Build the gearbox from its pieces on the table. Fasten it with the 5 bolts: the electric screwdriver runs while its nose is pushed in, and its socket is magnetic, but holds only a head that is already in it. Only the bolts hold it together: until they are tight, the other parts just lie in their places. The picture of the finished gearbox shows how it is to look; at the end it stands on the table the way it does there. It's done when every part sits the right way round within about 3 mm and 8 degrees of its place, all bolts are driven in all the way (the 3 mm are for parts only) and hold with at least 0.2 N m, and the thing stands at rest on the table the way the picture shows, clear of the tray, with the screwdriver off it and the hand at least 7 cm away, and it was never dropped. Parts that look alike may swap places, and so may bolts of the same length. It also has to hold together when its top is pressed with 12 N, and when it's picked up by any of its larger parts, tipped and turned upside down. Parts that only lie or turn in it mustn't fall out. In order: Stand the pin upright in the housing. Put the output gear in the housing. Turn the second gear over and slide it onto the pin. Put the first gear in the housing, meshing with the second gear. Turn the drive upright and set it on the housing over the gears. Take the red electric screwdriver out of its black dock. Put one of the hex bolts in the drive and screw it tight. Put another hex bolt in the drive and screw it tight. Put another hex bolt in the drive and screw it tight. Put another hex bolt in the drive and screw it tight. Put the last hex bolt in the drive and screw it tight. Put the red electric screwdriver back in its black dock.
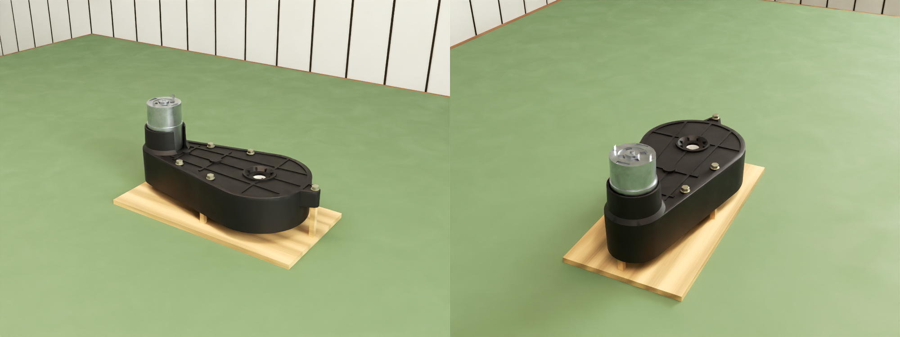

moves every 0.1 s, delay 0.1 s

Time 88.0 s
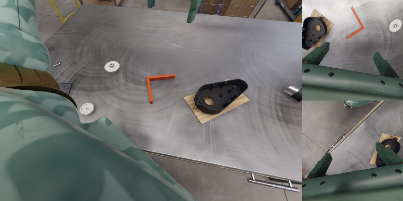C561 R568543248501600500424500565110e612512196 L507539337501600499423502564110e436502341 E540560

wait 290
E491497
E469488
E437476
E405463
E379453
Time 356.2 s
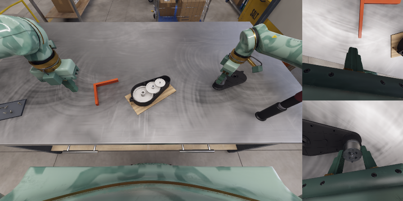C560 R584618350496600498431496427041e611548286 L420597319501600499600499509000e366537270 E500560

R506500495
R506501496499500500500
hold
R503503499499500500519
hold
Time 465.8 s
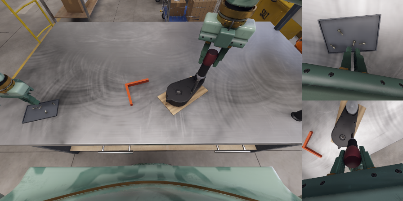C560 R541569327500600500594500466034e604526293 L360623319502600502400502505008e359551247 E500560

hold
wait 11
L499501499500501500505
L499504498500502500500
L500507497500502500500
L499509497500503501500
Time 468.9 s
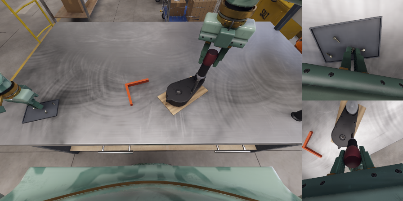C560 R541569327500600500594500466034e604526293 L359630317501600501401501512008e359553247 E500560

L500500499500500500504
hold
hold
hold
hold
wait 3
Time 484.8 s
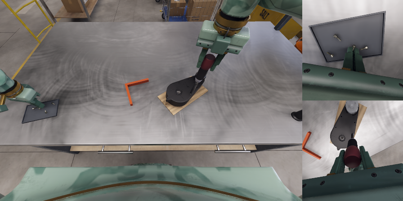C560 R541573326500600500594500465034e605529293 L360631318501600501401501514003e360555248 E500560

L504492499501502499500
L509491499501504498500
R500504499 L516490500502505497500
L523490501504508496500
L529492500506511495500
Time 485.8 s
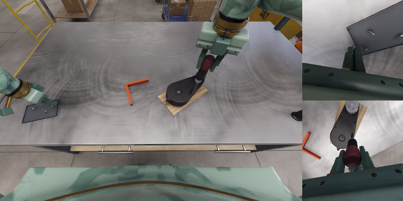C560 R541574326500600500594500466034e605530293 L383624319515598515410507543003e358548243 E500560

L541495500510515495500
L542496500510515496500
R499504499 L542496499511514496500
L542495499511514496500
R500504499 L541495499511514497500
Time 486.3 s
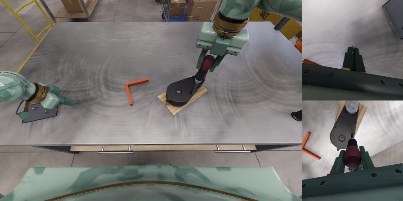C560 R541575326500600500594500465034e605530293 L406622319528592527426502568003e358549242 E500560

L540495500512514498500
L540495501513513498500
L540495502513513498500
R500504499 L540495501513513498500
L541496500513512499500
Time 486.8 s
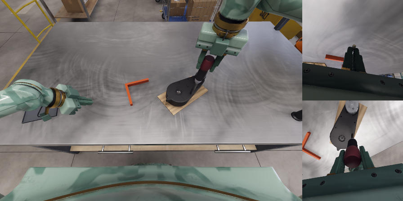C560 R541575326500600500594500465034e605530293 L429619319540583539447487583003e360557244 E500560

L541496500514512500500
R500504499 L540496500514512500500
L539495500514511500500
R499504499 L539495500515510500500
L540495500515510500500
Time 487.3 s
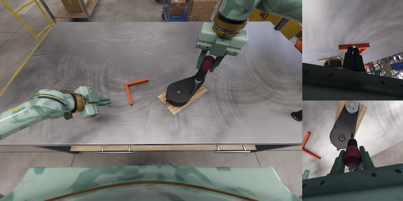C560 R541575326500600500594500465034e605530293 L451617319551571548466465587003e367572246 E500560

R500504499 L539495500515510501500
L539494500515510501500
R500504499 L539492500516509501500
L540493500516509502500
R500505499 L541494500516508502500
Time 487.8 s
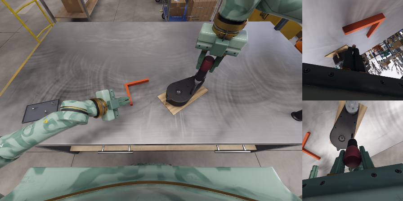C560 R541575326500600500594500465034e605530293 L473614319560557557483439578003e379588249 E500560

L540494500516507502500
L540494499517507502500
L539495499517507503500
L539496498517506503500
L539495497517506503500
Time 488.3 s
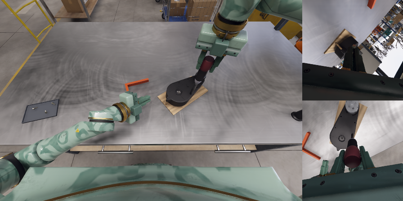C560 R541575326500600500594500466034e605530293 L495611319566541563497417556003e395601251 E500560

L538495497517505503500
L535495498515504503500
L530495498513503502500
L524496499511503502500
L518498499508502501500
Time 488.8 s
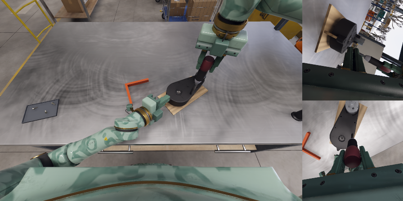C560 R541575326500600500594500465034e605530293 L515608318570524568506404529003e412608251 E500560

L511499500510502506500
L505500500516504514500
L501500501523507523500
L500500500529509530500
L500500500533510534500
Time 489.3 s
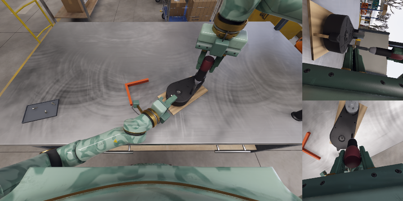C560 R541575326500600500594500465034e605530293 L521607317570520568527404499003e414607256 E500560

L500501500535510535500
L500500500535510535500
L500500501535510535500
L500500501532509532500
L500500501526507526500
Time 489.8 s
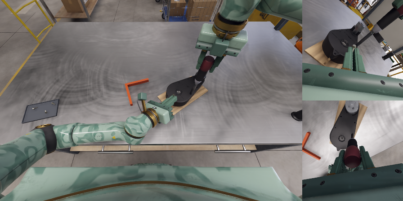C560 R541575326500600500594500465034e605530293 L521608317570520569570461440003e410597274 E500560

L502501502517505518500
L504503504
L506506505501501501500
L508507507500500500500e508498504
L508507507
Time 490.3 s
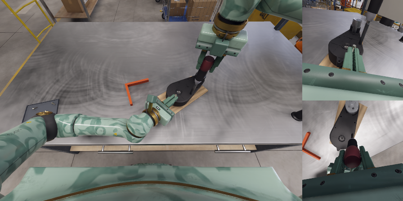C560 R541575326500600500594500465034e605530293 L522609319570521569570499429003e411593281 E500560

L507507506
L504505504
hold
hold
hold
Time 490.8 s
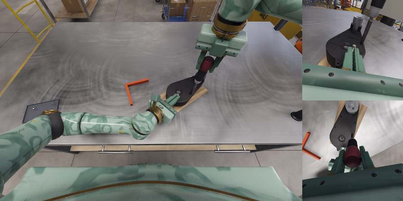C560 R541576327500600500594500465034e605531293 L525613322569521569571499429003e415593282 E500560

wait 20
L500501500
L500502500
R499504499 L500503500
R499502499 L500504500
R499499499 L500503500
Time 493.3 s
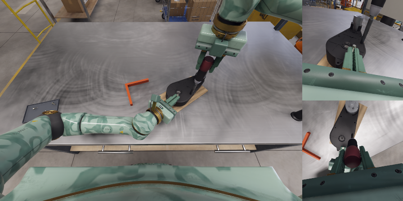C560 R541576327500600500594500465034e605531293 L525614322569521569571499429003e414593282 E500560

R500495499 L500502500
R500490500
R500483500
R498478499
R495477498
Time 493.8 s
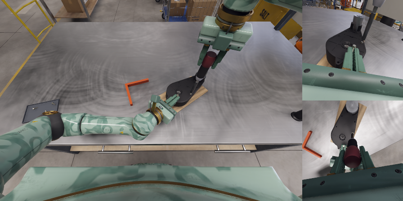C560 R541570326499600499594501466034e604528293 L525614322570520569571499429003e414593281 E500560

R490477496 L500501500
R483478492 L500499500
R477482490 L500497500
R473487489 L500494499
R473493489 L500493499
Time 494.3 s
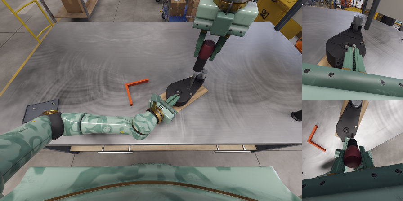C560 R532559323499600499594500466034e599521296 L525613322569521569571499429003e414593282 E500560

R477497490 L500493500
R483500492500500500500 L500493500
R490503494 L500494500
R495503497 L500496500
hold
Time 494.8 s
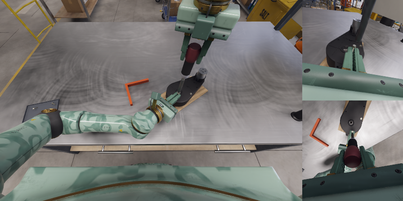C560 R522559319499600499594500465034e591521300 L525610322569521569571499429003e414592283 E500560

R500499499
hold
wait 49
R500499500
R502500502
R504502504
